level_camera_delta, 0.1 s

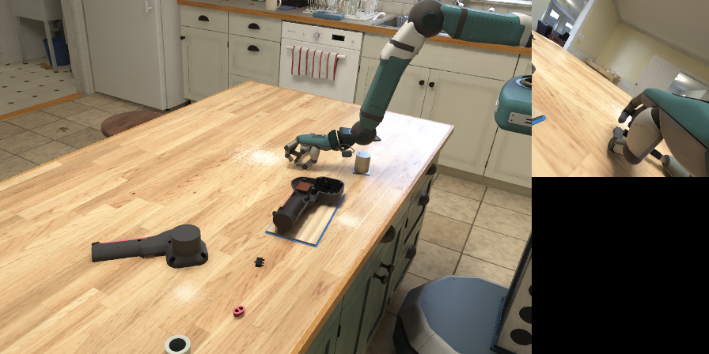R 111 640 1282, -52 86 -4, -83 -49 28, 4, tips 18 33 106, 19 61 108, 6 43 69. Base. Camera 653, 2 47 88, 100 -4 0

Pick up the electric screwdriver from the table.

R500500500500500500501t500500500i500500500m500500505 B500500500
